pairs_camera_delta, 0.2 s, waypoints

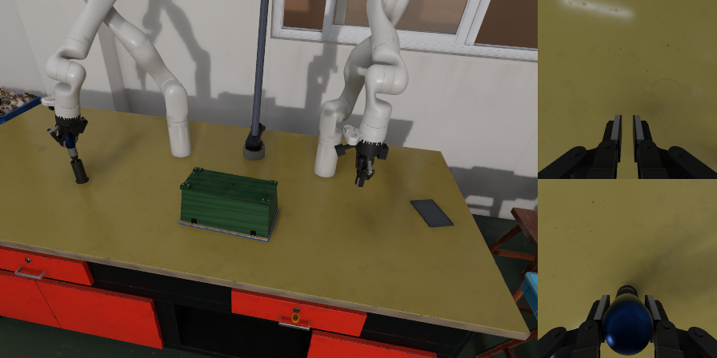R -736 -146 1225, -40 58 71, 55 -46 69, 35. L 282 -1 1024, -5 82 57, 0 -57 82, 11. Camera 809, 5 -82 -58

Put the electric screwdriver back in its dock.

R: position x=+0 y=+7 z=+4 rotation rx=+0.0 ry=+0.0 rz=-0.1 grip=-10 | L: position x=+0 y=+0 z=+0
